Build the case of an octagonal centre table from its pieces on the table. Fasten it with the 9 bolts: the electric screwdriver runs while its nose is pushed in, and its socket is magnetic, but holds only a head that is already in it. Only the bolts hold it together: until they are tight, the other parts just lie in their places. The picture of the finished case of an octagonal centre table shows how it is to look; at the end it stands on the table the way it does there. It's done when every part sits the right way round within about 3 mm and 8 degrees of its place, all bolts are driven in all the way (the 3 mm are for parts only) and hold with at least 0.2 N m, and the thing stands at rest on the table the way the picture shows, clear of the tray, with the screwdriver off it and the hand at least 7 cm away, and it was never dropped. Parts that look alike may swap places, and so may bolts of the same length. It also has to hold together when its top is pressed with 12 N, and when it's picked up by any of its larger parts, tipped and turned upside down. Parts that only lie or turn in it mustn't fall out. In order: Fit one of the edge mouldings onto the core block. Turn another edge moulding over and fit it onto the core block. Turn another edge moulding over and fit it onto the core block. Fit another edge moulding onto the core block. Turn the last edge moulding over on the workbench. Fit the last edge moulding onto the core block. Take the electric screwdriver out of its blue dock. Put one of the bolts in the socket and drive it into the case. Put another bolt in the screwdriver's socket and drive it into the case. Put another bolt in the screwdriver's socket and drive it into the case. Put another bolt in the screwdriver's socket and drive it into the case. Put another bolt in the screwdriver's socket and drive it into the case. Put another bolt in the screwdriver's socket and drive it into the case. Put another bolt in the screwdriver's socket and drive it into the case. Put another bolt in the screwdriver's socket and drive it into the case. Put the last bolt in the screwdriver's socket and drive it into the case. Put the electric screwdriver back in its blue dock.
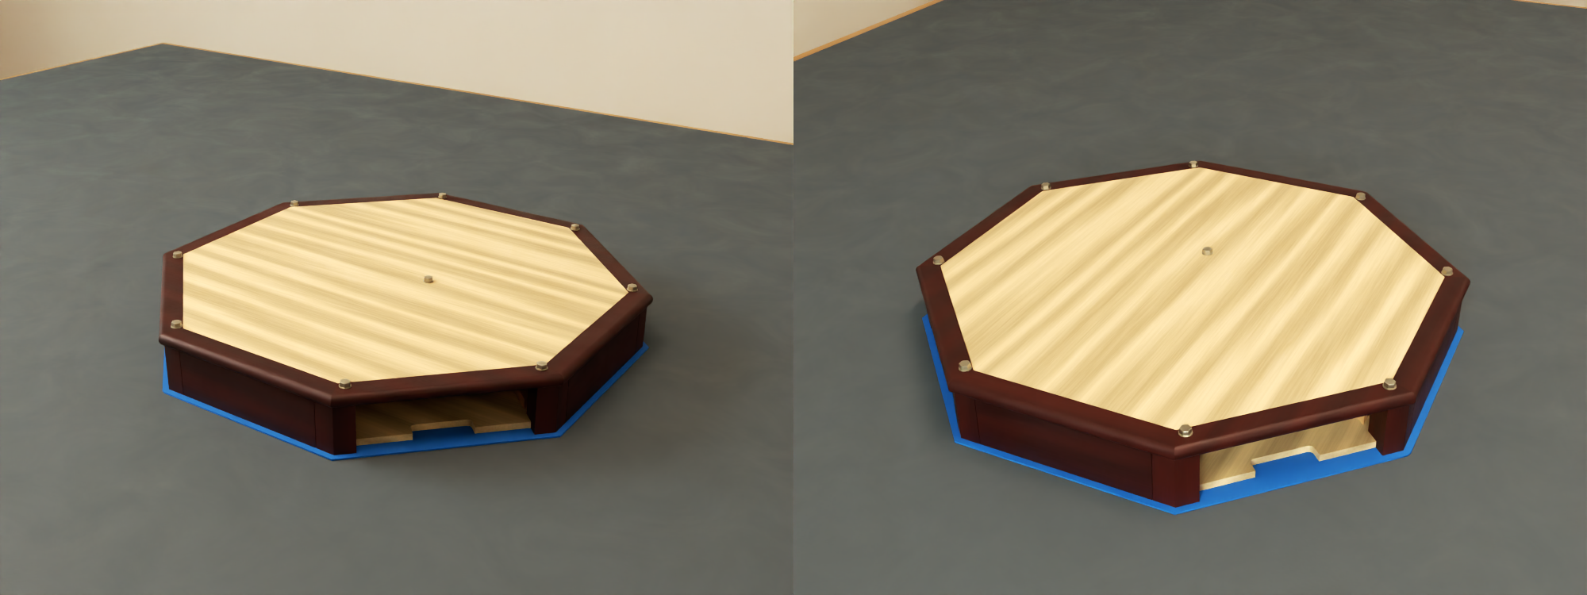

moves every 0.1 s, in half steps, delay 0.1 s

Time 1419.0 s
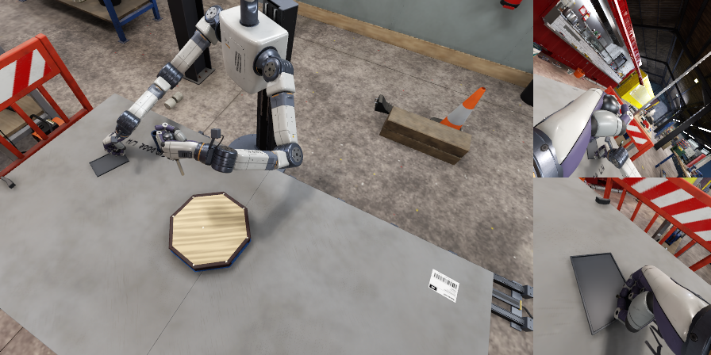C557 R334764443499598479401502515000t518538606i519554608m506543574r490540566l479539559e392716527 L421661395437494578576514563000t536437602i520464570m506466571r491470566l479471565e528716411

Rt500503500
R500502500t500504500
Rt500500499i500499499
Rt500502498i500496497m500500499r500500499l500500499 Lm499490485
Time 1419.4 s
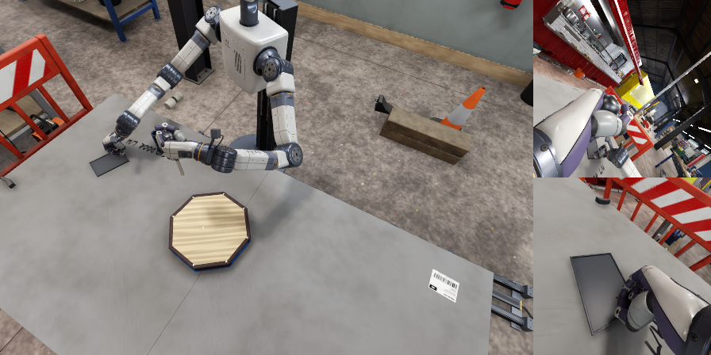C557 R334764443499598479401502515000t518540607i519552608m506543574r490540566l479539559e392715527 L421661395437494578576514563000t536437602i520464570m506466571r491470566l479471565e528716411

Rt500503497i501494496m500500497r500500497l500500497 Li501491487
R500500500i501495497l501500497
Rm500500497r500500497 Ll499488482
R500496500m500500497r500500497l501501498
